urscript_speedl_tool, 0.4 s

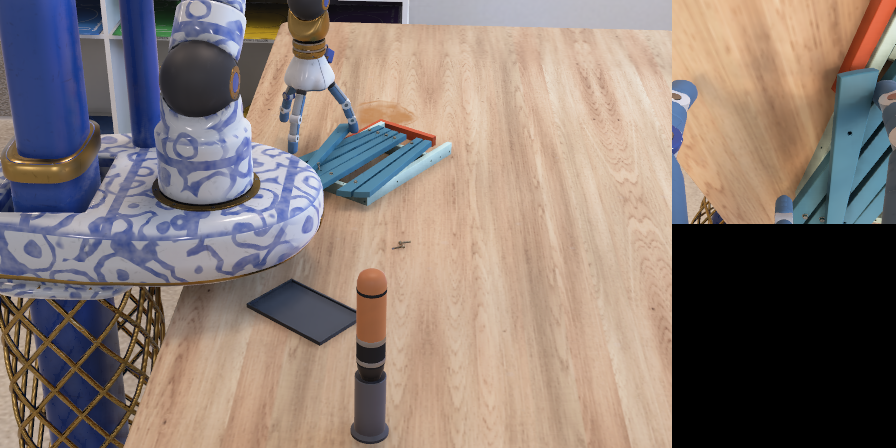R -49 855 1924, 0 100 0, 62 0 -78, 142, tips 0 -82 147, 71 41 146, -71 41 147. Base. Camera 903, 0 48 88, 100 0 0

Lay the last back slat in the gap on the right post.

speedl(in_tool([-0.007, -0.004, 0.002, 0.00, 0.00, -0.06]), a=5)
rq_move(0)
set_thumb([0.000, 0.000, 0.000])
set_index([0.000, 0.000, 0.000])
set_middle([0.000, 0.000, 0.000])
set_base([0.000, 0.000, 0.000])
